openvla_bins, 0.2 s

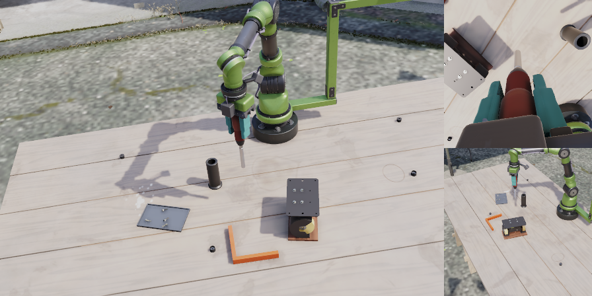R 48 -49 1470, 11 77 63, -79 -31 52, 35. Camera 1210, -11 -76 -64

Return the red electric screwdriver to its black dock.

104 118 154 128 130 130 67
